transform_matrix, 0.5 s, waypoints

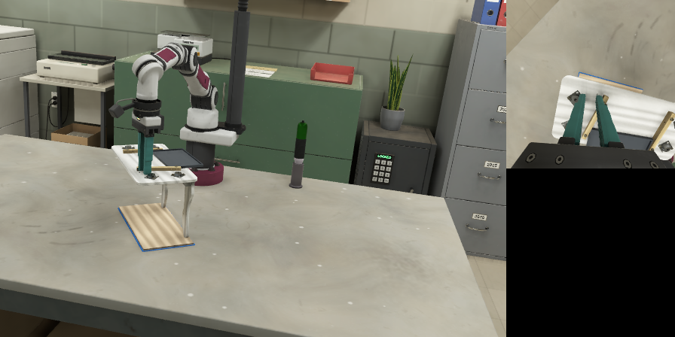R 538 3 207, -1 -1 -100, -69 -72 1, 19. Camera 1778 473 669, -94 -15 -32, -19 98 9
matrix: 0.724 -0.690 -0.006 0.538 -0.690 -0.724 -0.006 0.003 0.000 0.009 -1.000 0.207; gripper: 0.019

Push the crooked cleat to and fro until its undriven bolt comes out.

matrix: 0.736 -0.677 -0.006 0.537 -0.677 -0.736 -0.007 0.002 0.000 0.009 -1.000 0.207; gripper: 0.009
